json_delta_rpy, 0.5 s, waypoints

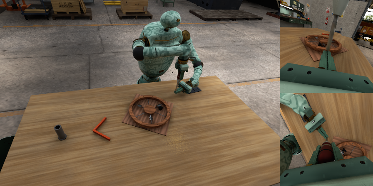R 506 -121 998, 3 10 -99, 93 -36 -1, 35. L 503 -112 842, 7 -99 -9, -100 -7 0, 2. Base. Camera 1128 -873 1631, -62 41 -66, 50 86 6

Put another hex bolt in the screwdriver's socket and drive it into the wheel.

{"right": {"position": {"x": -0.2, "y": -0.1, "z": 0.1}, "rotation": {"roll": -0.1, "pitch": 0.0, "yaw": -0.1}, "grip": 0.22}, "left": {"position": {"x": 0.1, "y": 0.4, "z": 0.8}, "grip": 0.15}}
